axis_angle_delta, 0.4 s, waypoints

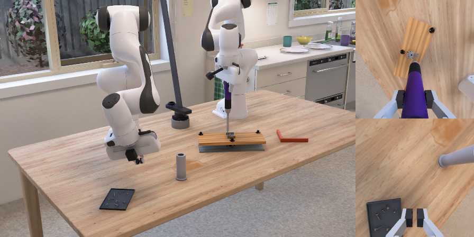R 487 -551 119, -4 37 -93, 69 68 24, 6. L 381 -1 289, 0 -1 -100, -97 26 0, 30. Camera 1762 -1279 768, -77 55 -31, 59 81 -2

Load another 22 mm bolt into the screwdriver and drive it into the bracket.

right position: -0.7 -10.7 -6.9; rotation: -0.82 -0.19 0.53 24.0; gripper: 0.8
left position: 0.0 0.0 0.1; gripper: 0.0
